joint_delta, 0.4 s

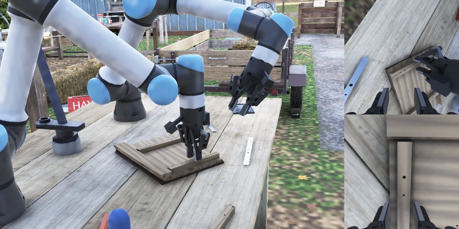R joints 27 22 109 131 90 153, 499 -52 62, 0 0 -100, -80 60 -1, 33. L joints 14 34 68 83 66 135, 625 35 191, -40 -32 -86, -71 -49 51, 36. Camera 804 -1100 524, -32 90 -30, 95 32 -5

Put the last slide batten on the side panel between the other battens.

R440459485441499386509 L480485521497509479500
